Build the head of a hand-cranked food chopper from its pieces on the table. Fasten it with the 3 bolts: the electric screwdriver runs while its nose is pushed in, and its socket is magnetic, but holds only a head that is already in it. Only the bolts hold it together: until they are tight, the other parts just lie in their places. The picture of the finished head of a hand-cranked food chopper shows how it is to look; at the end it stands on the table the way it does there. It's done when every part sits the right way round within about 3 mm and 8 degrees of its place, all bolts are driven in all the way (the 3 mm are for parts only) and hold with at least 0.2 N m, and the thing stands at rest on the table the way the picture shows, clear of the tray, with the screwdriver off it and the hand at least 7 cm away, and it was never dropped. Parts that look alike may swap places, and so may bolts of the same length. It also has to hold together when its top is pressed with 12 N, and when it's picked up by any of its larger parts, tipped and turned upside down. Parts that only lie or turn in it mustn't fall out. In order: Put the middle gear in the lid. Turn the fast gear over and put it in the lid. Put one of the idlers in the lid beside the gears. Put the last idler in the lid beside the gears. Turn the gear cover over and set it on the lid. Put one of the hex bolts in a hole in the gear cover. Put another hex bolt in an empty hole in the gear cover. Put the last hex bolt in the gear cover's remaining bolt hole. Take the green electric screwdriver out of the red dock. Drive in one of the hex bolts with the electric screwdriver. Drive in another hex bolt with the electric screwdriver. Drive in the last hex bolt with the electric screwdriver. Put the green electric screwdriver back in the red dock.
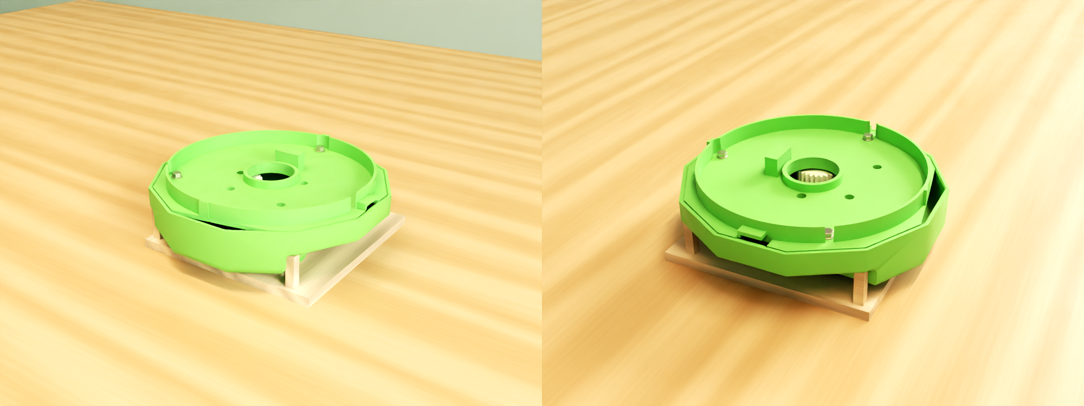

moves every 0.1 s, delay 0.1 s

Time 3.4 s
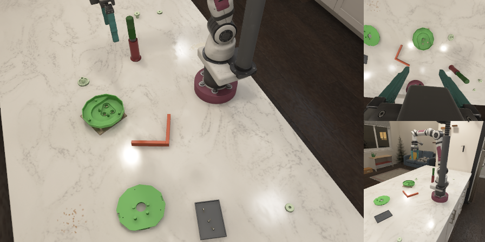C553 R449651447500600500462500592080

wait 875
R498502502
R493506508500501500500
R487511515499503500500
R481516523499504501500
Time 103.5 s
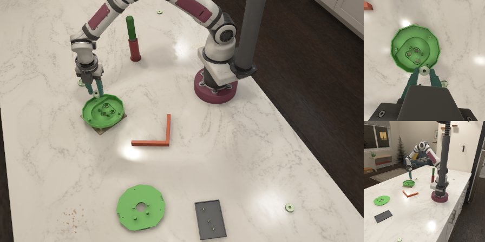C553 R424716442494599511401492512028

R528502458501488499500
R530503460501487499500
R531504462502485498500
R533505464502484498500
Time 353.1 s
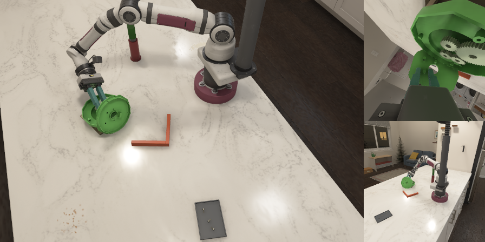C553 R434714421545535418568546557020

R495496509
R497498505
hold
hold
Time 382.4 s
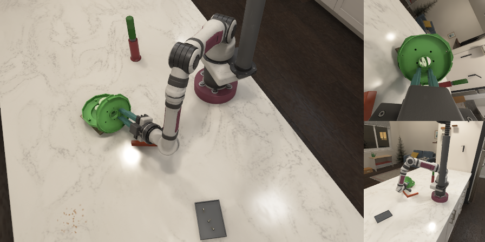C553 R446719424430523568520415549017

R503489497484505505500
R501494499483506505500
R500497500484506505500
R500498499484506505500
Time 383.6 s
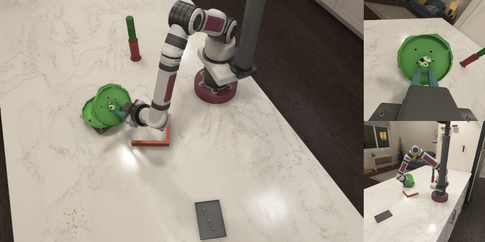C553 R445713423441556558553472580017

R492498502485510503500
R491498503485510503500
R490498504486510503500
R490498504486511502500
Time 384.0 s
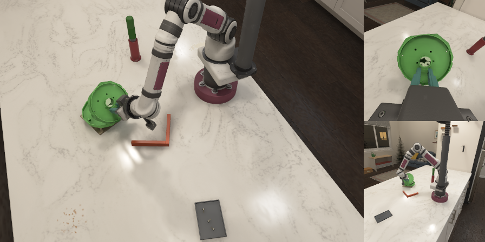C553 R441712425447566553566493575017

R489498503486512502500
R489499504487512502500
R489499504487512502500
R488499504487512502500
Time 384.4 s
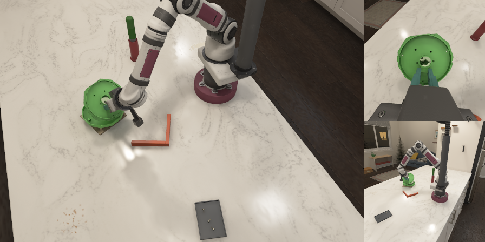C553 R437712426454575547578509562017

R488499504487513501500
R489498503488513501500
R489499503488513501500
R489499504488514500500
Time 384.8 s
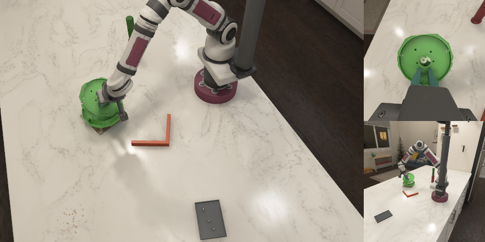C553 R432711428461583540588521542017

R490499504489514500500
R490500503489514500500
R491501503489514500500
R492501503489514499500
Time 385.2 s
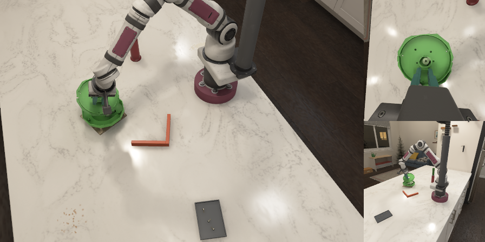C553 R427711430469589532595526518017

R493500502490515499500
R494501502490515498500
R495501501491515498500
R495501501491515498500
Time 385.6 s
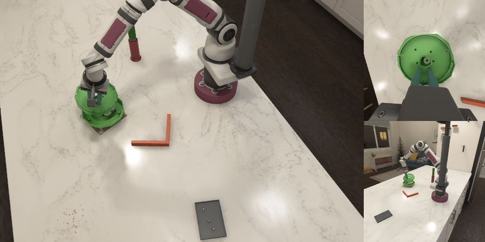C553 R424712431477594524596525492017

R497502501491516498500
R498503500492516497500
R499503499492516496500
R500503499492516496500
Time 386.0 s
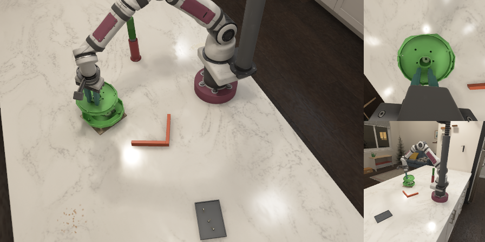C553 R423713431486598516592519466017

R501504499493515496500
R501505499493516496500
R501507499493516495500
R501510499493516495500
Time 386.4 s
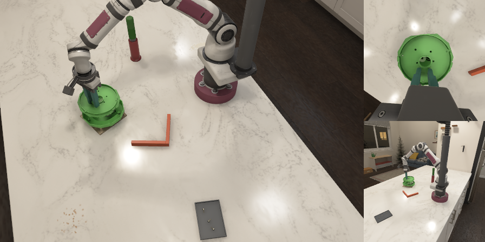C553 R423715431495600507582508443017

R501513499495511497500
R500516499498505499500
R500512500
R500505500
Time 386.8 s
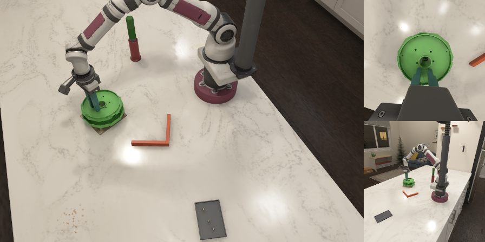C553 R423720430500600500571500430017

hold
hold
hold
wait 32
R500502499
